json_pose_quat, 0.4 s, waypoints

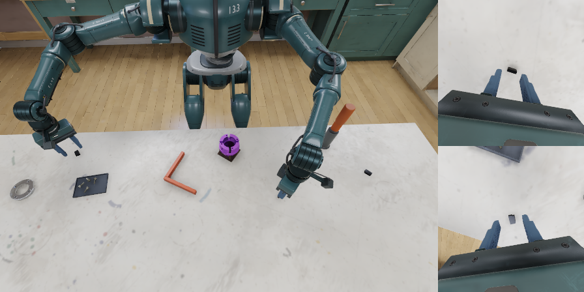R 422 -568 50, 0 0 -100, 62 -78 0, 47. L 614 216 54, 0 -2 -100, 77 -64 1, 40. Base. Camera 881 -4 724, -56 0 -83, 3 100 -1
{"right": {"position": [0.422, -0.568, 0.050], "rotation": [0.001, -0.944, -0.329, -0.001], "gripper": 0.047}, "left": {"position": [0.614, 0.216, 0.054], "rotation": [0.008, 0.906, 0.424, -0.002], "gripper": 0.040}, "base": [0.000, 0.000, 0.000]}

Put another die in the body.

{"left": {"position": [0.608, 0.221, 0.049], "rotation": [0.043, 0.687, 0.726, -0.005], "gripper": 0.032}}
